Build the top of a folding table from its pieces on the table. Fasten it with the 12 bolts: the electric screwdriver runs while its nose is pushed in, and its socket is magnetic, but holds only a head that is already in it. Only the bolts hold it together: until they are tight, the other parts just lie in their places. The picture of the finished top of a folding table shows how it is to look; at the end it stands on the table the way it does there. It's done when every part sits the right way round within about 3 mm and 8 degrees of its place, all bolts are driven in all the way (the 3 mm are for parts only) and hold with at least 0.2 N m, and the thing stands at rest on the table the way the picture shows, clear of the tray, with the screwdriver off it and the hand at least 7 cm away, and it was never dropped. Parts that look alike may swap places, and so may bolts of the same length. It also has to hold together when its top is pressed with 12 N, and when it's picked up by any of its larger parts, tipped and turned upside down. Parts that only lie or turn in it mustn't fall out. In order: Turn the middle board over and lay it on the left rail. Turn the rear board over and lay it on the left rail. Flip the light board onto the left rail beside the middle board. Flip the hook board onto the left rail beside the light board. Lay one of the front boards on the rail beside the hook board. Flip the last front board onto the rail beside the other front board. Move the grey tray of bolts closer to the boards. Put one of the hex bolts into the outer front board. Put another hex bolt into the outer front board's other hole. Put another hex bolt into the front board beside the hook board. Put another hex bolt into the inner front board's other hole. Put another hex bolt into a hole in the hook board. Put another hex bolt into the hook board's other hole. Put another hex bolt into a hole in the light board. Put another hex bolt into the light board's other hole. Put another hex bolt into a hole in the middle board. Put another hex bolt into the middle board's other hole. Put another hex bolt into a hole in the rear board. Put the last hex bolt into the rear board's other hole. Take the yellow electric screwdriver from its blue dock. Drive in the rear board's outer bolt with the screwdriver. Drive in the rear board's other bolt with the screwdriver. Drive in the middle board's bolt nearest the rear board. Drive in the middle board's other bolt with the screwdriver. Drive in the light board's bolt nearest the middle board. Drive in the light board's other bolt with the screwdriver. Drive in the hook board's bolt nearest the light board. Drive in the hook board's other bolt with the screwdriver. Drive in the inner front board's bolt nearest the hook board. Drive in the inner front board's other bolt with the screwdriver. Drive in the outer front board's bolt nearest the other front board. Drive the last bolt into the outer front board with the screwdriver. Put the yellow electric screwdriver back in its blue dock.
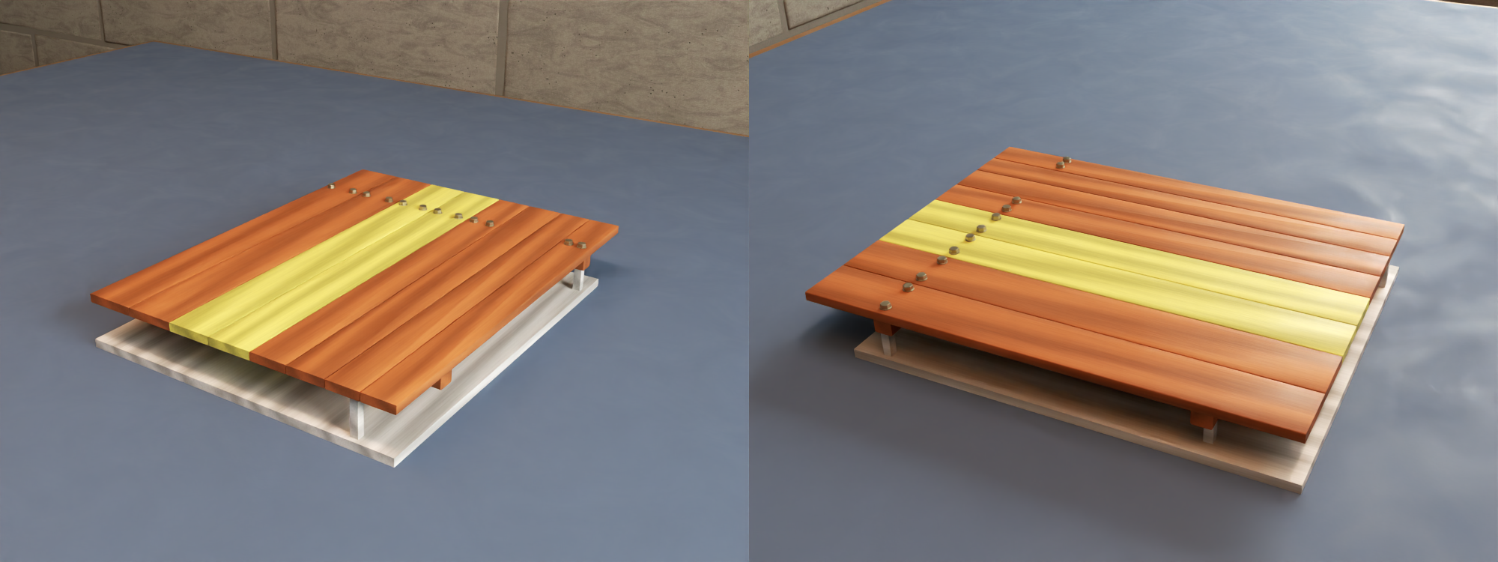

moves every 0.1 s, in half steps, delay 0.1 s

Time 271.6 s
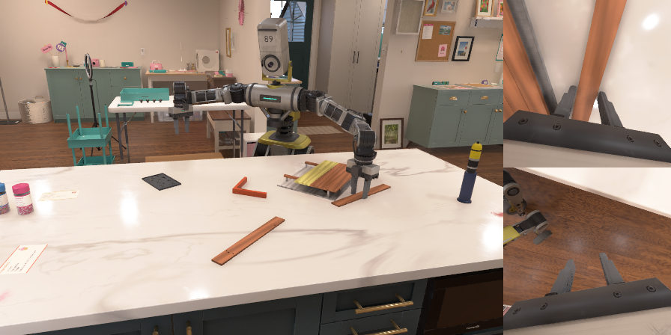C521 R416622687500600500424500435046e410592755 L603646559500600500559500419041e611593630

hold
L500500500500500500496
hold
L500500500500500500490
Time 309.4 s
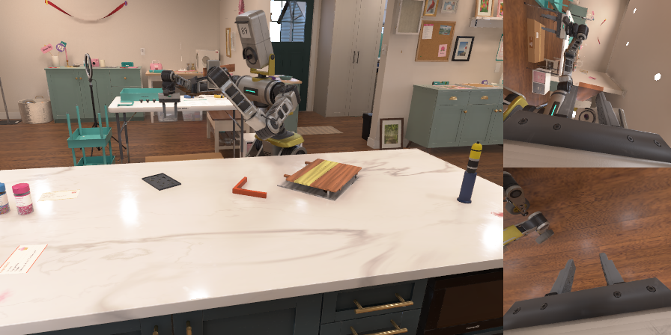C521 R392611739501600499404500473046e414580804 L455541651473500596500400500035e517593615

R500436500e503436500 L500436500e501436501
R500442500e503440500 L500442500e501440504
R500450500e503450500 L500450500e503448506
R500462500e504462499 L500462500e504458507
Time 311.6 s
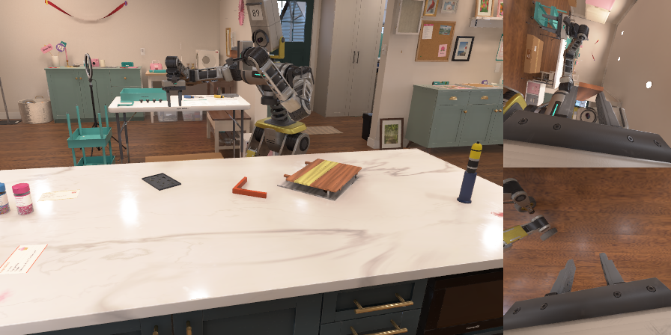C521 R402596725501600500410500456046e416565796 L479526649457500590500400500035e548577626

R503494519 L497496511500502500500 B450500500
B443500500
B442500499
L499498501 B446500499
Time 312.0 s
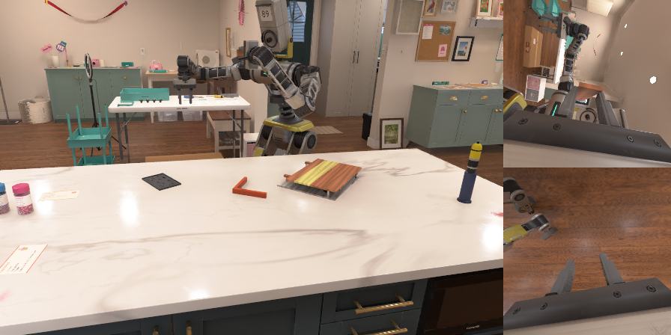C521 R418596745500600499409500458046e433565814 L493526667459500591500400500035e563577643

R500500500 B454500500
L499500499 B467500500
L499502496 B482500500
R497502497 B497500503
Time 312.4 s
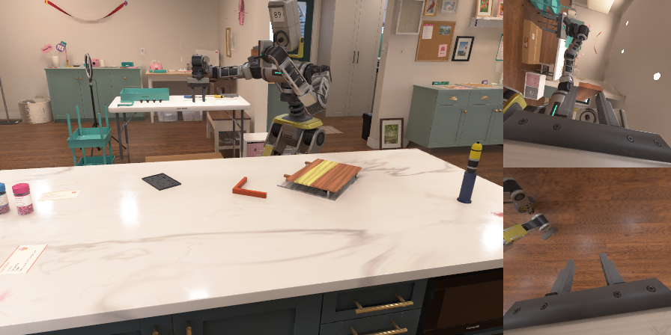C521 R431595758500600499409500458046e444565825 L506525681459500591500400500035e574577654

R498502489 L502502493503498500500 B508500512
R500502473501496499500 L515502489501496501500 B515500525
R505500458500490500500 L529500482500492500500 B521501538
R510500451500488500500 L535500479500490500500 B527501550
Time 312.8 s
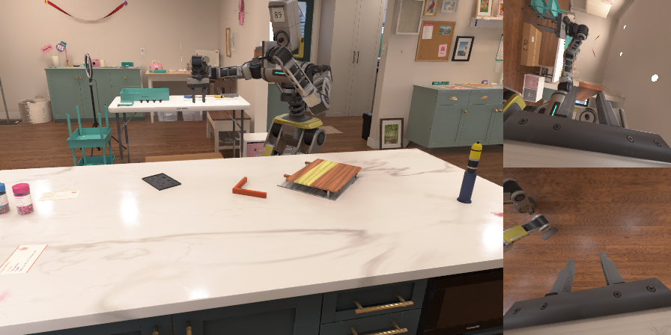C521 R429596749501600500411500454046e439565816 L508526676454500589500400500035e577577652

R511500452500490500500 L535500482500490500500 B532502559
R509500457500490500500 L530500486500490500500 B535502567
R510498464500492500500 L527500492500492500500 B538503572
R511500474500494500500 L523500496500494500500 B540503575
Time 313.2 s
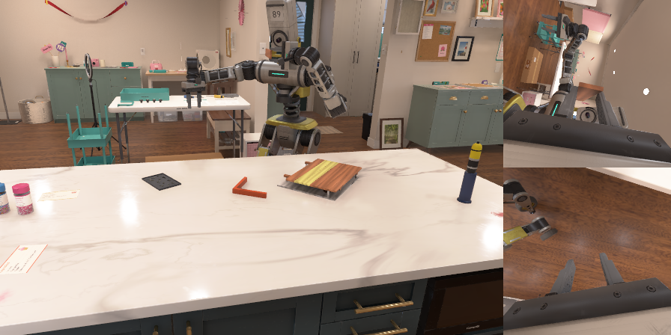C521 R430596701501600500428501431046e421568761 L527526653431500572500400500035e602579646

R509502484500496500500 L514500498 B540503576
R505500493 L507500499501498501500 B539502574
R500498500499500501500 L501498501501500501500 B537502569
R494500508499502501500 L493498501500502500500 B533502562
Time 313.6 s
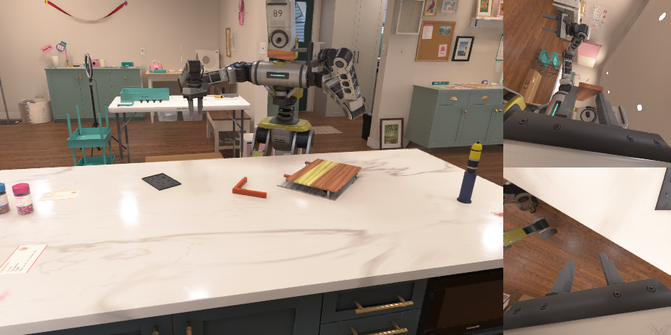C521 R439596662501600500445501417046e417568725 L544526636417500555500400500035e616580646

R488500516500504500500 L486500499500504500500 B528502554
R483498523500506500500 L479500500500506500500 B523501543
R476498530500508500500 L470500497500508500500 B517501531
R468500534500510500500 L462498497500510500500 B509500518
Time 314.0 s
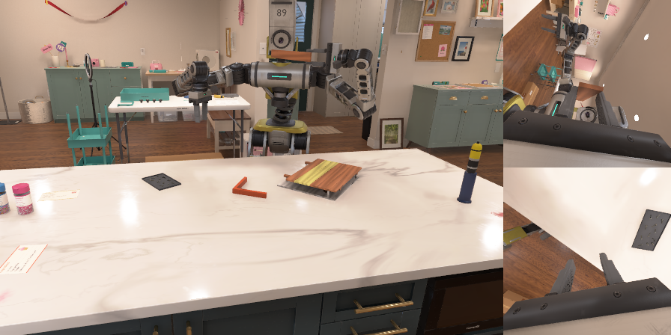C521 R448596636501600500457501410046e417567696 L556526625410500543500400500035e625579645

R465500536500512500500 L460498498500510500500
R465498536499510499500 L462498499500510500500
R474500528499508499500 L470500497500508500500
R488500514 L485500495
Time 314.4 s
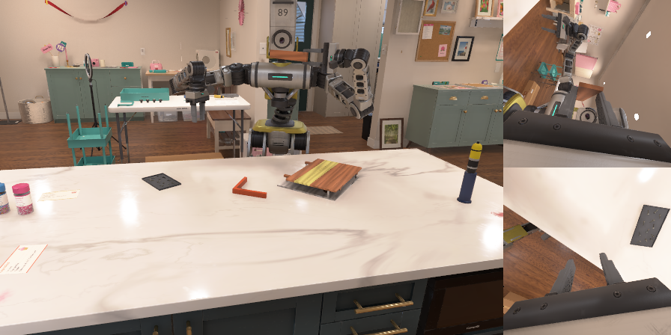C521 R443596638501600500453500412046e413566699 L550526623412500547500400500035e620577642

R497500505 L496500498
L499500501
hold
hold
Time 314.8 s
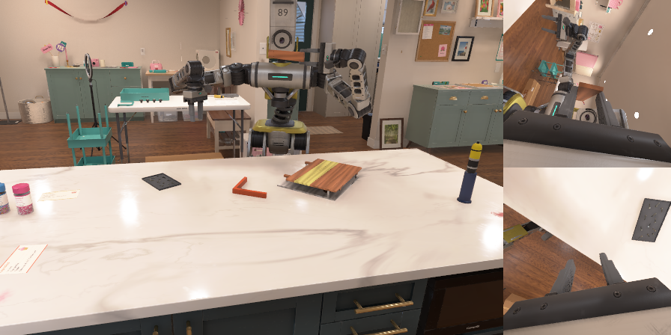C521 R442596640501600499451500413046e412565702 L548526622413500549500400500035e618577641

hold
L500500500500502500500
L500500500500500500500
hold
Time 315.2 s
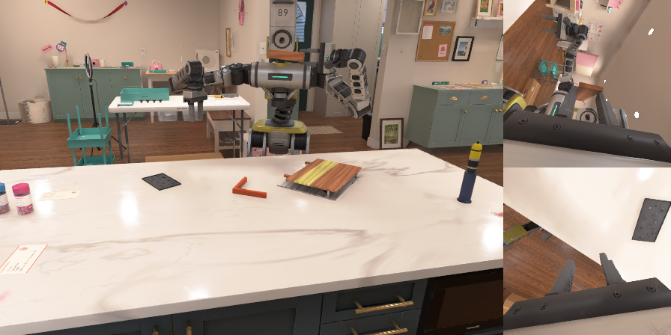C521 R442596640501600500451500413046e412565702 L548526622413500549500400500035e618577641

L497506500
L492516500
L480536496
L471552491
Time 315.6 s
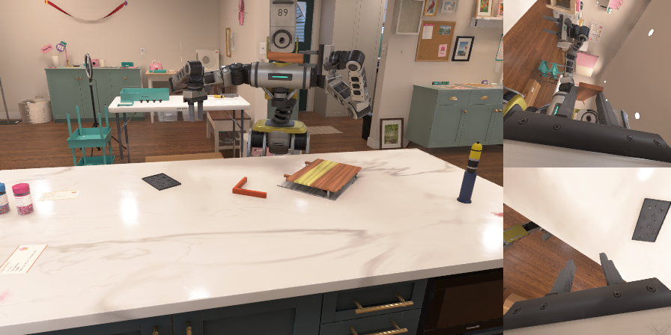C521 R442596640501600500451500413046e412565702 L547528622413500549500400500035e618578641

L462570488
L457584488
L452592489
L452592489
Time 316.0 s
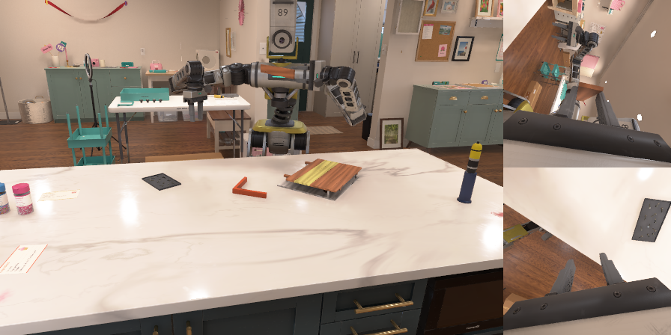C521 R442596640501600500451500413046e412565702 L537547619413500549500400500035e613588644

L451590487
L451588485
L455582486
L462572491501498499500
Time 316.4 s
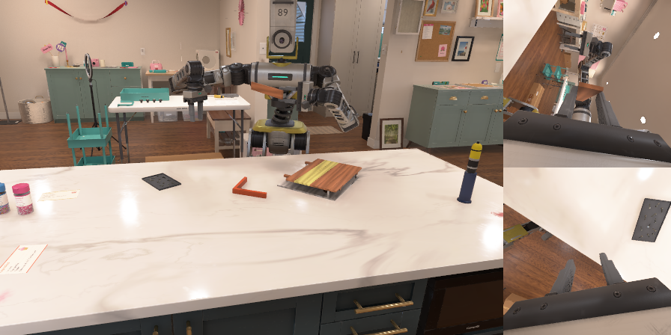C521 R442596640501600500451500413046e412565702 L528564617413500549500400500035e609594646

L472556496
L482536495
L490518495
L497506500
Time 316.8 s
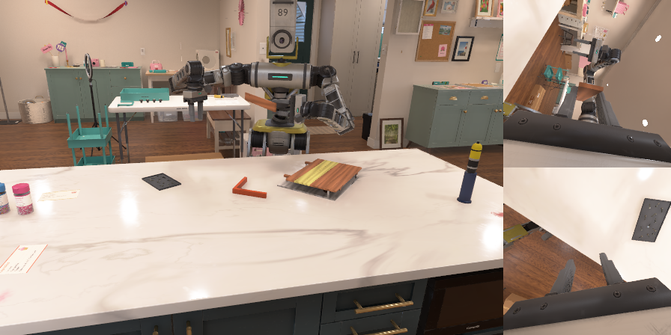C521 R442596640501600500451500413046e412565702 L522574615412500548500400500035e605598648

hold
hold
hold
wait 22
R500500500500500500530 L499500499
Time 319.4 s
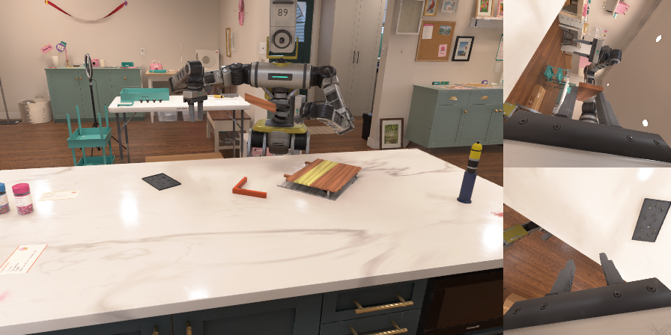C521 R442596640501600500451500413046e412565702 L522575616412500548500400500035e604598648

R506498500502494496500
R511498501503486492500e500492500 L496500498
R520496501504474486500 L494500500500502503500
R530492503504464478500 L493502501
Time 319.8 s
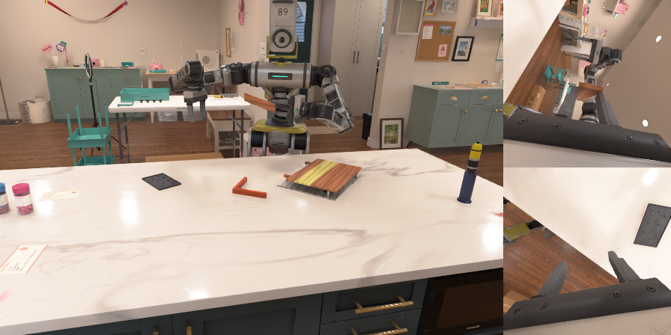C521 R443595640505600501458504409076e412564702 L522574615412500548500400500035e604597648

R538490503506456471500
R544488504503450468500e501496489 L494500500
R544486504499448463500
R542484505496448460500e503500492
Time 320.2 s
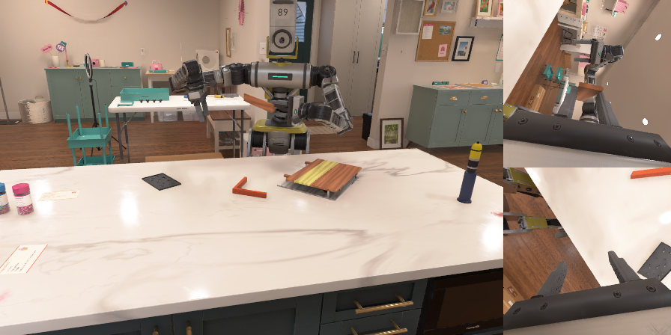C521 R452593641525596509493511401076e413564700 L520575615413499549501400500035e603598648

R545484505494450460500
R545486505491452460500
R544486504490452458500
R542484505485454457500
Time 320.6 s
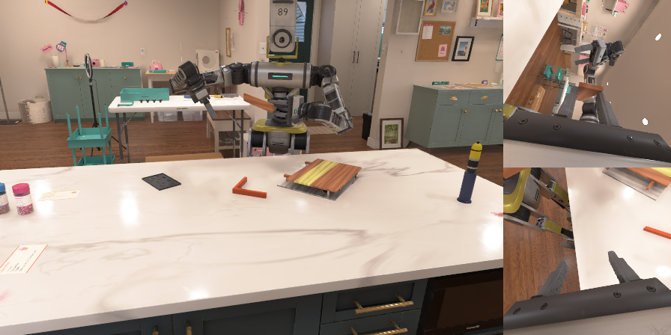C521 R461590642548586518532502405076e414565698 L520575615413499549501400500035e603598648

R542484505483456457500
R542486505481458455500
R542484502477462453500
R541484504474464453500
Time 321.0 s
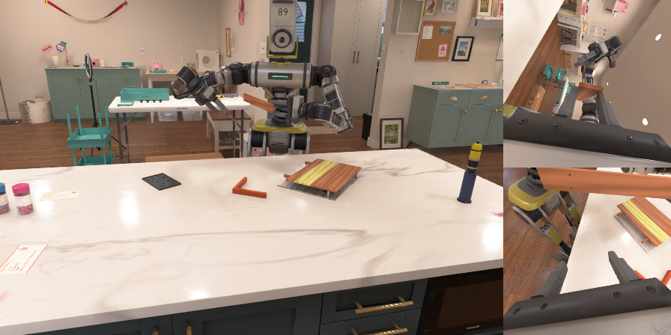C521 R472586643569567527558470424076e416571695 L520575615413499549501400500035e603598648

R541484504473466452500
R542484502473470452500
R542482502470472452500e513530494
R542482502469476450500
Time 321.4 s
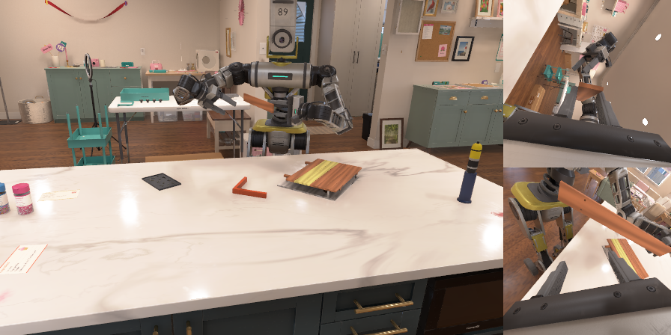C521 R479583644581549532558439445076e419577693 L520575615413499549501400500035e603598648

R541482504467478449500
R541482504465482449500
R540482502465486449500
R538482503465488449500
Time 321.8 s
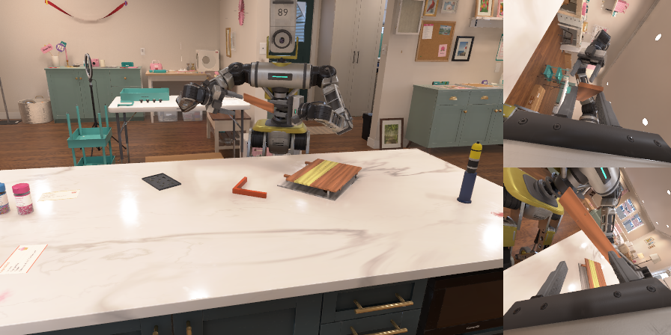C521 R488579644590525535535410473076e423585692 L520575615413499549501400500035e603598648

R534484502467492454500
R527484500472496460500
R518488500480498472500
R511494501488500484500
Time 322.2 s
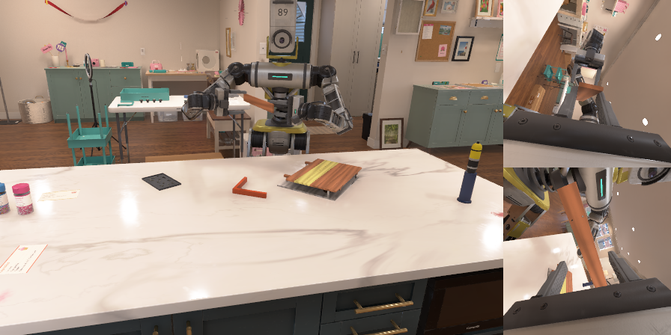C521 R495575644593502537503400497076e430595691 L520575615413499549501400500035e603598648

R506498500495500491500
hold
hold
hold
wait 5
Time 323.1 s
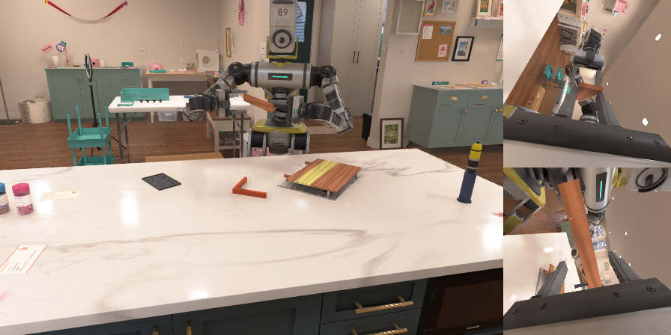C521 R496575644593499537499400500076e431596691 L520575615413499549501400500035e603598648

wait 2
R505500503500500500469
R512500508
R521500511499498501500
R530500513
R533502513
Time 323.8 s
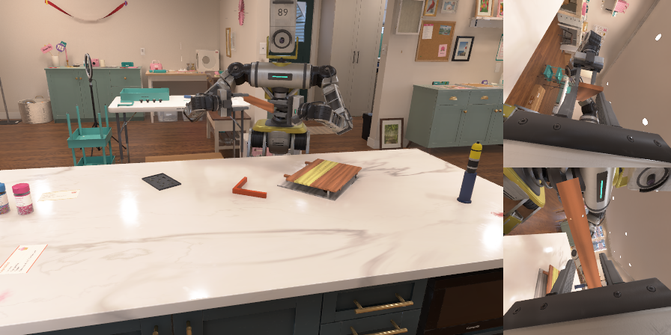C521 R499575646593500538500400500045e432597692 L520575615413499549501400500035e603598648

R528502513501498501500
R519500510
R512500505
R507502502
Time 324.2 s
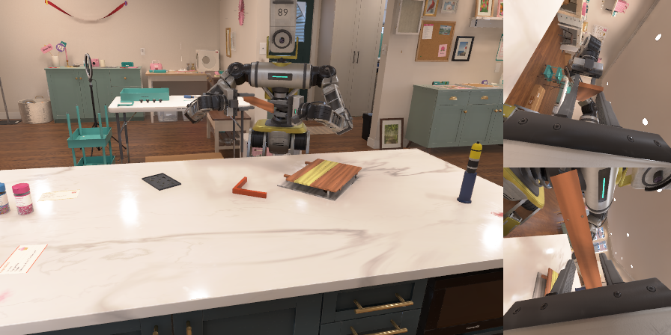C521 R504575648592501539501400500045e432598692 L520575615413499549501400500035e603598648

R503500500
hold
hold
hold
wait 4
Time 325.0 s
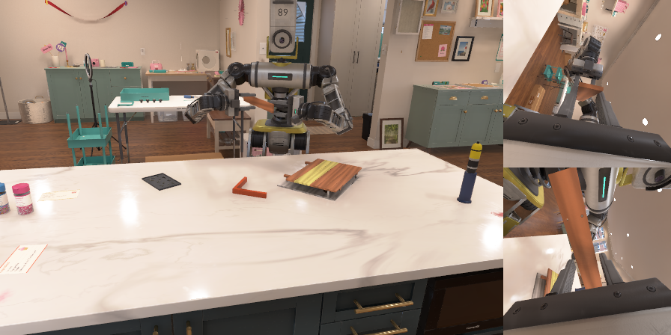C521 R505575648592501539501400500045e433599692 L520575615413499549501400500035e603598648

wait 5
R503502500500500500491
hold
R500500500
hold
R500500500500500500496
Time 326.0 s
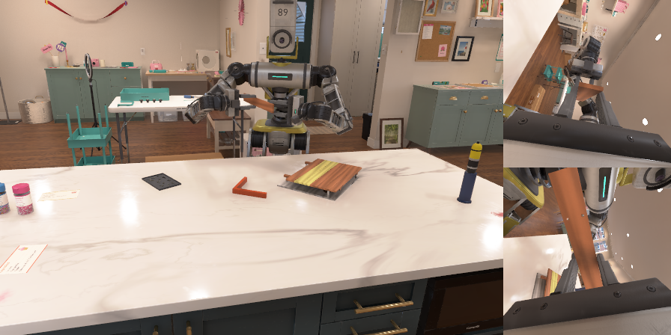C521 R506575648592501539501400500036e433599692 L520575615413499549501400500035e603598648

hold
R500500500500500500490
R500500500500500500490
R500500500500500500490
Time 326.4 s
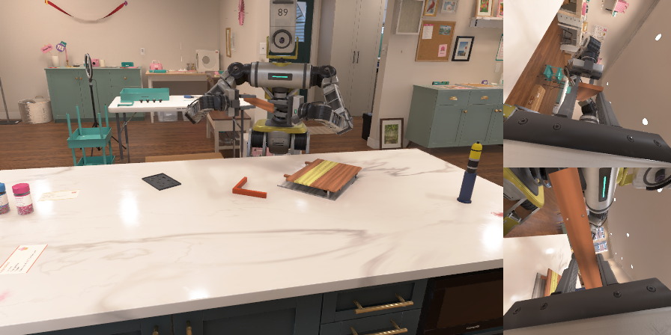C521 R506575648592501539501400500035e433599692 L520575615413499549501400500035e603598648

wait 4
L500500500500502500515
L500500500500500500513
L500500500500500500516
R495500497 L507500502
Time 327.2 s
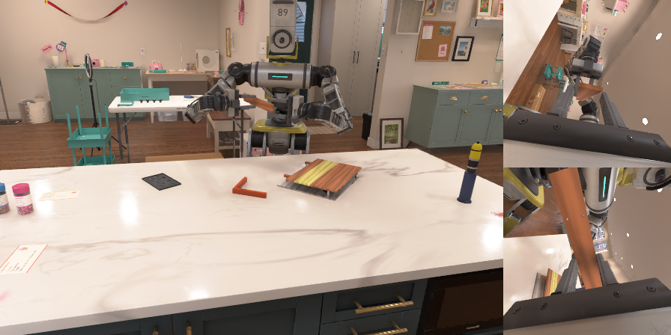C521 R506575648592501539501400500035e433599692 L520575615413499549501400500049e602598648

R488500495 L512500505
R479500492 L522500510
R471500489 L530500513
R471500489 L529500511
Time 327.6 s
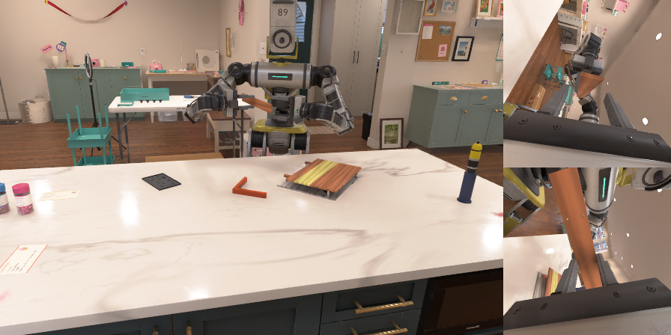C521 R503575647592501539501400500035e432598691 L523575616413499549501400500066e605598649

R479500492 L519500507
R489500497 L511500503
R496500498
hold
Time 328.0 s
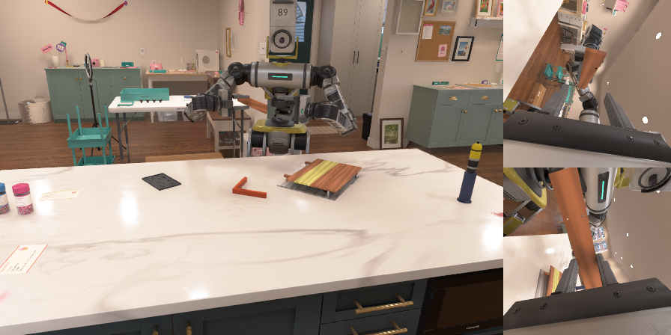C521 R498575646592501539501400500035e432597691 L528575618413499549501400500066e608599650

hold
hold
R500500500
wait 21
R501502499 L501500501500500497500
R509508495501500507500 L505502503503500492500
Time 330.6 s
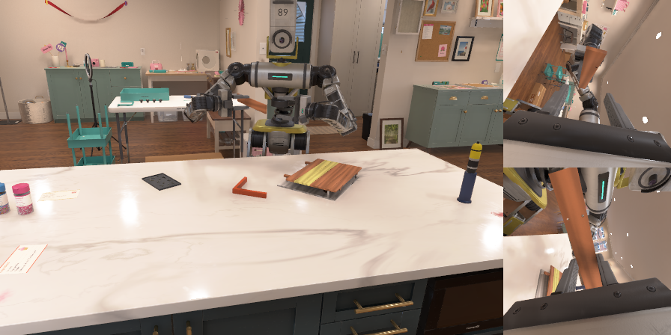C521 R498575646592501539501400500035e432597691 L528575618413500549501400500066e608600650

R519518491502500517500 L514502506505500485500
R533530486504502529500 L526502511506498473500
R548542481506504540500 L539504513509496462500
R562552476507506550500 L550506517514494453500
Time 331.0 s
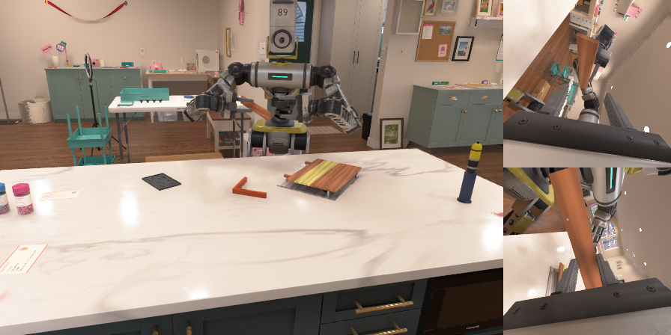C521 R504580643591514538516401497035e432596688 L532575620413511549485401496066e613598650

R568560471505510557500 L557506519516492446500
R568562471505512560500 L558506520514488444500
R567560470505516560500 L558506520514484444500
R567560470504520558500 L558506520513482445500
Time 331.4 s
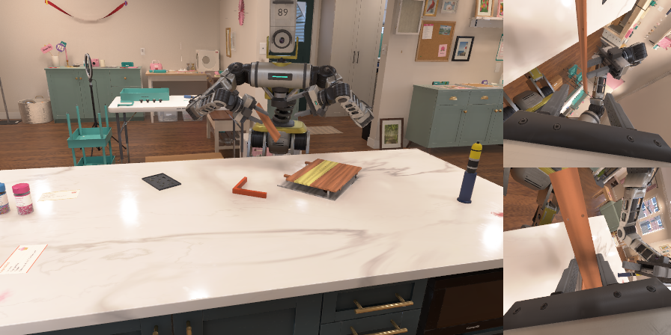C521 R518593637580549534555417489035e437591678 L544577624420540545449416483066e625589650

R564560469503522557500 L560502522510480445500
R563560468500524557500 L560502522510476445500
R561560469497524556500 L561502520509472447500
R561558469496526555500 L563504519506470449500
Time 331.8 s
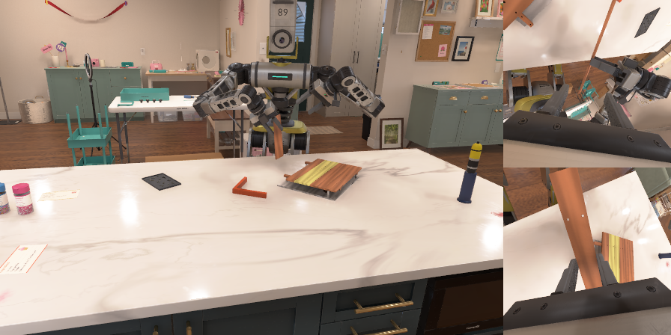C521 R532606630557579524582448477035e447585665 L557578629435567536424444466066e636579652

R561556469494530554500 L563504519504468451500
R560554471490532552500 L563502519501466450500
R557554471489530550500 L563498519500464452500e536442519
R551552473486528545500 L563496516497462455500e537436523
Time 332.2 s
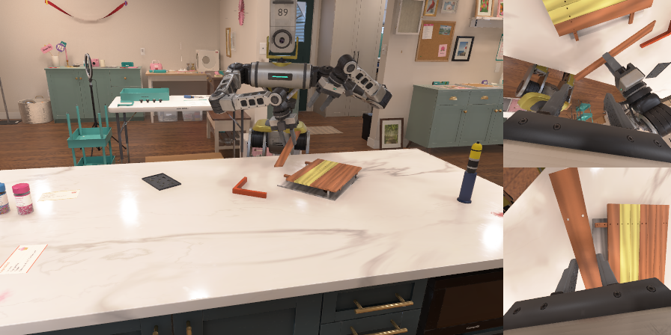C521 R545618624525596510589481459035e466578654 L570578633457587524420475446066e644569655

R544550477487524536500 L564498518494462457500e531440526
R532544485490516525500 L563498519491462457500e527446527
R520536493495510515500 L560498519488462460500e523454525
R510526496 L552496516489464467500e519460524
